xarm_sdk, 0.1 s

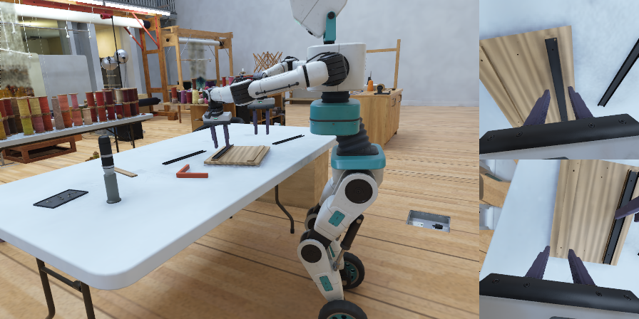R 394 -147 107, 0 0 -100, 100 6 0, 46. L 561 -17 64, 1 -26 -96, 100 6 -1, 46. Base. Camera 0 1409 409, 30 -91 -26, -95 -30 -5
right.set_servo_cartesian([393.5, -147.5, 106.8, 179.9, -0.2, 93.6])
right.set_gripper_position(307)
left.set_servo_cartesian([561.0, -17.5, 63.8, -179.5, 15.2, 93.6])
left.set_gripper_position(307)
base.move(0.0, 0.0, 0.0)

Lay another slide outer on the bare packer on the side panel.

right.set_servo_cartesian([393.5, -147.5, 106.8, 179.8, -0.1, 93.6])
left.set_servo_cartesian([561.8, -18.1, 87.8, -179.4, 15.2, 93.6])
